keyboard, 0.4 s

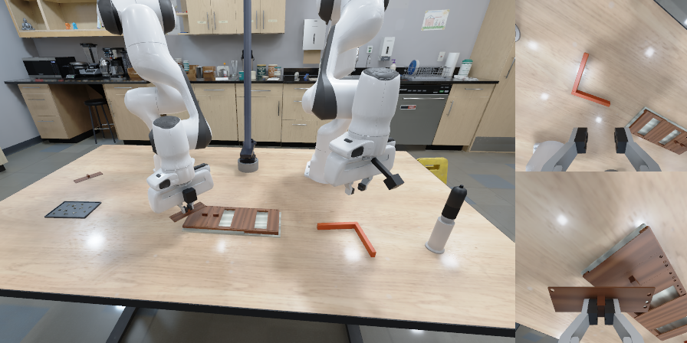R -230 455 629, 5 100 -1, 72 -3 69, 7. L 254 332 540, 0 100 0, -91 0 -42, 30. Camera 532, -1 46 89, 100 1 0

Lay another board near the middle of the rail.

R> d83 r4 w15 k2 q28 x6
